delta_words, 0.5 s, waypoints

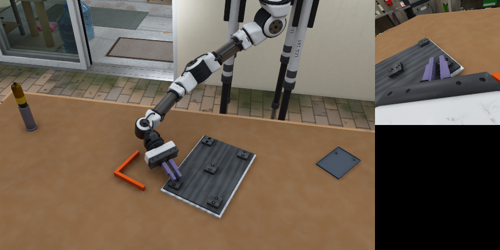R -31 870 762, 55 29 -79, -82 2 -57, 12. Base. Camera 1671, 1 64 77, 100 -1 0

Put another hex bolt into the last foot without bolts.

R right 11 up 17 away 3 tipaway 2 B500500500
